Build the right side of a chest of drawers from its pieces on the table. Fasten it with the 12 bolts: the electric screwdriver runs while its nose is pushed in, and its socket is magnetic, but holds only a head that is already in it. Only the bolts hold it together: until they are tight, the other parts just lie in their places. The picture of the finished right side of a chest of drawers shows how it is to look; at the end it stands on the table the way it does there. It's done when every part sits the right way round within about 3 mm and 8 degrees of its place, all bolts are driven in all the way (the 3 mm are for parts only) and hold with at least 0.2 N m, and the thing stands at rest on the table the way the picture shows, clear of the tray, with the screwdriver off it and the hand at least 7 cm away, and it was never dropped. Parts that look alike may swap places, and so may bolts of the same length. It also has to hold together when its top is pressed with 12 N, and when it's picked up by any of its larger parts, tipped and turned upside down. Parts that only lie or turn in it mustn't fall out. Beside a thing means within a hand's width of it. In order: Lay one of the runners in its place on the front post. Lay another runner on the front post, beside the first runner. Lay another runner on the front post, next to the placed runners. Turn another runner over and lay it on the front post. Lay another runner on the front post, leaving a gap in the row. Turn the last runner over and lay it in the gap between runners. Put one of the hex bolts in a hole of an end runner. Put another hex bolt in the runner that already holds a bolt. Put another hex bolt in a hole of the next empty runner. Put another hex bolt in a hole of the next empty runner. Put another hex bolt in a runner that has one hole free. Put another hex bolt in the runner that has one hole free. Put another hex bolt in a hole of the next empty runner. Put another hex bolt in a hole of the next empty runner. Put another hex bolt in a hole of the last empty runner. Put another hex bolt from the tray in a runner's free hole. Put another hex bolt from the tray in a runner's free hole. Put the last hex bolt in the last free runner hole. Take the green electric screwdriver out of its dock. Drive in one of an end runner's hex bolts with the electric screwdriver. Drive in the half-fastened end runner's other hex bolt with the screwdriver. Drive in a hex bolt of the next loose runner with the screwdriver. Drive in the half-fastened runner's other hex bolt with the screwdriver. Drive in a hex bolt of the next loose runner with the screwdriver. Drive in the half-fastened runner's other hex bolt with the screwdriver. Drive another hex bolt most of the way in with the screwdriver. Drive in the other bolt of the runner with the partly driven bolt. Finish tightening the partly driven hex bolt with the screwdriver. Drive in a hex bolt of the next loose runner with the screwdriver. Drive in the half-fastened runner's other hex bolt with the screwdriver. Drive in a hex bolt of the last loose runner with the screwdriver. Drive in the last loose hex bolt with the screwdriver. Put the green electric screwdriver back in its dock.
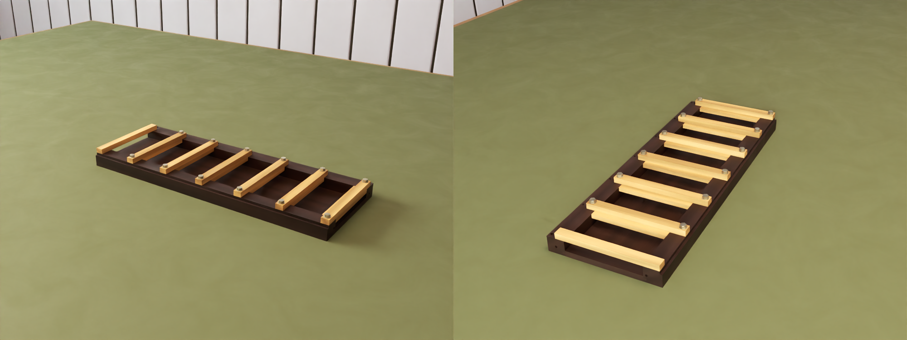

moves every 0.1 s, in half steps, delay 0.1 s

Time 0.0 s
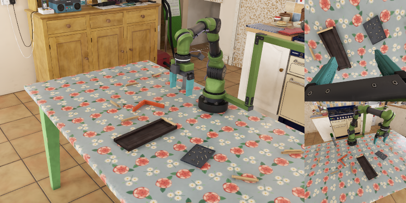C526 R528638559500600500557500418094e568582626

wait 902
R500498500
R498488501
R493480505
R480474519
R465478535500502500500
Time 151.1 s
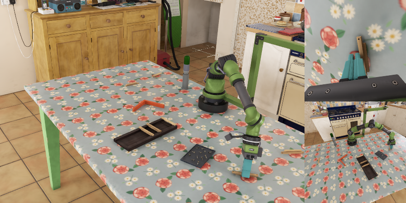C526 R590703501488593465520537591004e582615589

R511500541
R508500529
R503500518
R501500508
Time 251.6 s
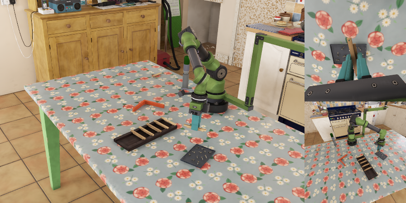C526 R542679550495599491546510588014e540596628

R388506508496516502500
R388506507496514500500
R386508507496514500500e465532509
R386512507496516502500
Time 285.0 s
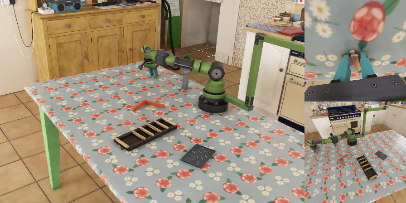C526 R505703772525591532422500563027e513641679

R499498498500500500497
hold
R500500500500500500497
hold
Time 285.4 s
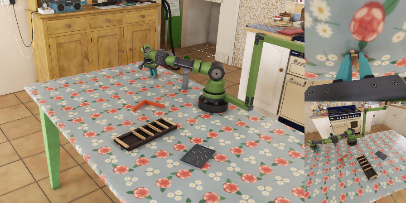C526 R505703772525591532422500562021e513641679

R500500500500500500497
hold
R500500500500500500497
hold
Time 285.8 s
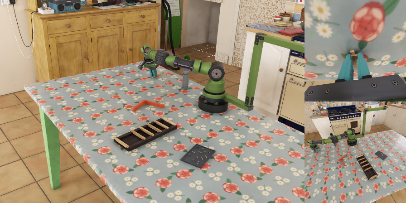C526 R505703772525591532422500562015e513641679

hold
hold
R500500500500500500497
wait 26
R500496500500498500500
R498490496500496500500
R495480487499490498500
R489472474500478496500
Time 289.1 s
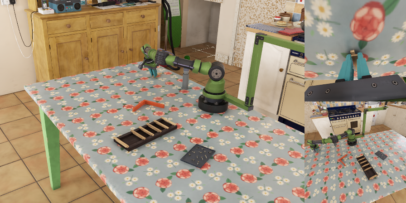C526 R505702771525591532421500561015e513640679

R486470458501468491500
R483468444500458489500
R481470436501452487500e497464416
R479474431502450484500
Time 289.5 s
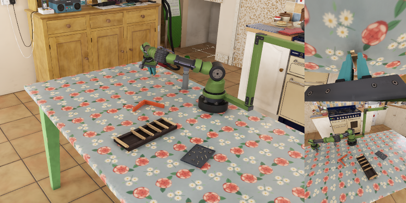C526 R502696763522590538409504542015e512633667

R476478430503450481500
R478480429503450481500
R480482428505450481500
R480484428504450479500
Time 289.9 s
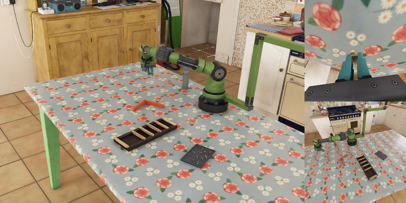C526 R498690748516586547401516506015e514626648

R480486428506452478500e526482424
R479486426507452475500
R479488426507452475500
R478488427507454475500
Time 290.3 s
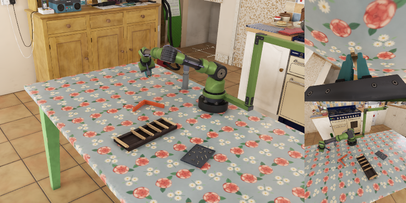C526 R494687732511582557410532471015e520621631

R478490429508456473500
R478490429510456472500
R478490429512456471500e539508438
R480490428511456469500
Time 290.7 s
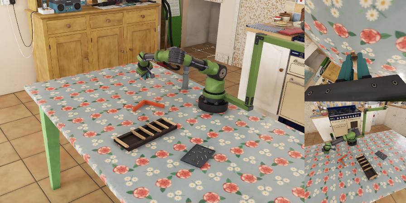C526 R489685716505576565433551446015e529619617

R483490429513458469500
R484490431512460467500
R484492431514460466500
R483492429514460466500
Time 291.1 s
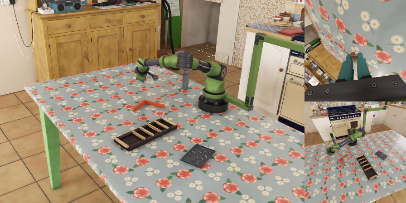C526 R485682701500569572467568435015e538621606

R483494429516462465500
R479494431515464463500
R478496429517466462500e531522470
R480494428517466462500
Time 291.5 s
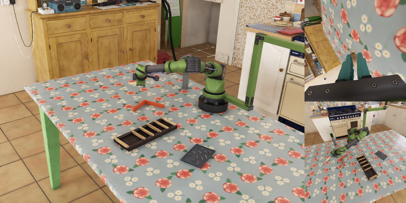C526 R482681685495561579505579439015e546623598

R482494427518466460500
R480496428518468460500
R480498428518470460500
R481498430520470459500
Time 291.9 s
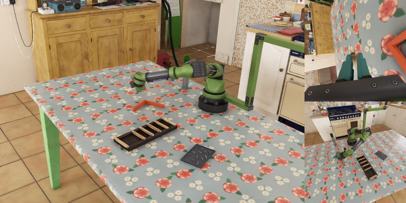C526 R478680670491552585542579456015e552626593

R481498430521470458500
R482498427521472456500e508524488
R484498426521476456500
R485500428521476456500
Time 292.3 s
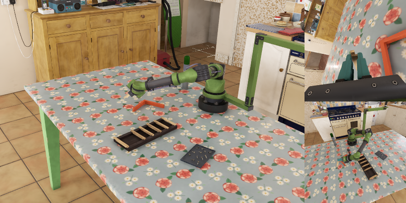C526 R474679654486542590573566480015e554630590

R484502431522478456500
R484504431522478456500
R484508431522480456500
R484510431524482455500
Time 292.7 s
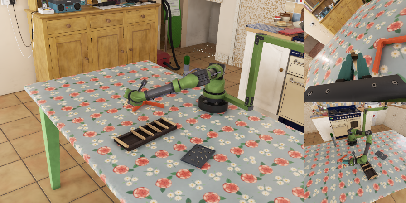C526 R470679639483532593592539503015e554635589

R485512439523484457500
R487516449517488464500
R490518461513492475500
R495520478509496485500
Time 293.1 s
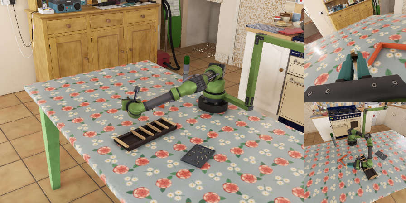C526 R467682625480522595598508519015e550643590

R499518487501498493500
R501514491493498494500
R502510488481498495500
R505510481467500494500
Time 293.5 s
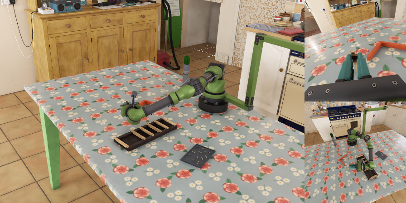C526 R467685621480522595598500521015e548647590

R506514473457500492500
R506516469452500490500
R506518469452500490500e502440514
R505518470450500491500
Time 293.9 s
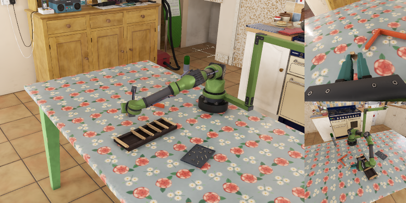C526 R468687617481545587598500521015e548635592

R505520472450500491500
R506524473450500489500
R505526476450500489500
R504528479450500491500
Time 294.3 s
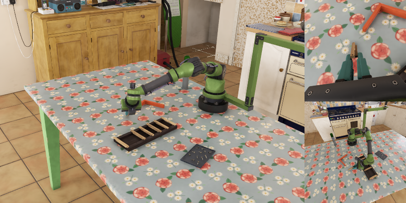C526 R469692610486574566598500521015e547622597

R505532481450500491500
R506532482450500489500e480462541
R504532485452500490500
R503530488455500491500
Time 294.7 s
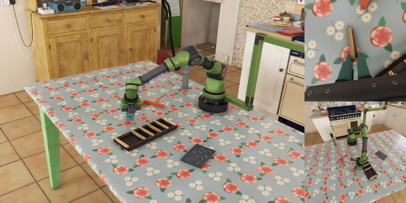C526 R471699605494595530598500521015e543613606

R503524492462500492500
R500518496474500496500
R499512498486500497500
hold
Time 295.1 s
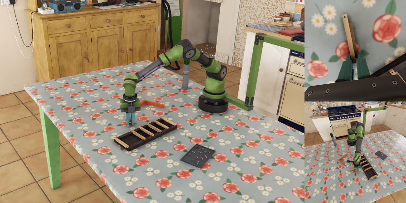C526 R471704603499600503598500521015e538608614

hold
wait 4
R500500500500500500512
hold
hold
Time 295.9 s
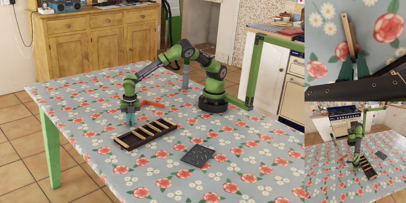C526 R471705603500600500598500521015e537608615

hold
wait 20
R501500502
R498498510
R496496521
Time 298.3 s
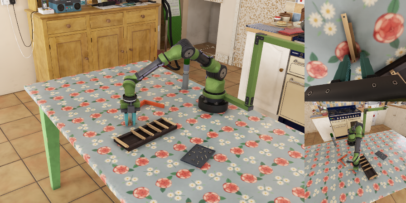C526 R471705603500600500598500521027e537608615

R493496535
R491498541
R492504536
R494506527
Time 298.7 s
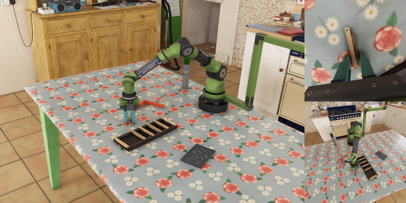C526 R470704609500600500598500521027e536607619

R497504514
R500502504
hold
R499500498500500500484
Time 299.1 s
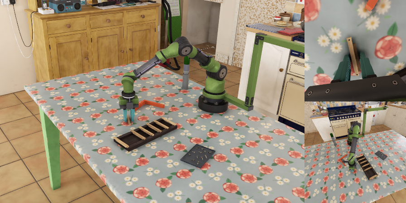C526 R469705613500600500598500521027e535607620

hold
R500500500
hold
hold
hold
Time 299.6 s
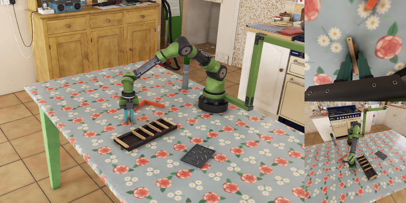C526 R469705613500600500598500521014e535607620

hold
R500500500500500500495
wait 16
R500498500
R500490500
R500480496500498500500
R500466480500494500500
